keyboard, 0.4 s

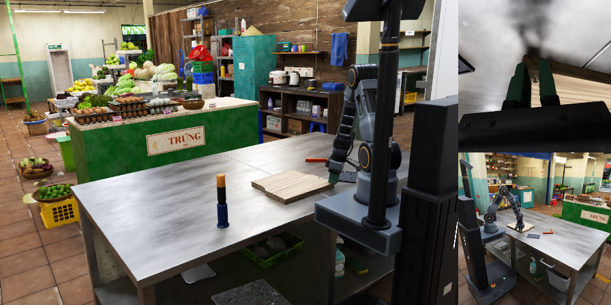R 458 612 1582, -16 98 7, -44 -1 -90, 14. Base. Camera 1415, -1 28 96, 100 4 0

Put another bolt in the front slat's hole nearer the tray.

> d10 r12 w39 k4 l8 z12
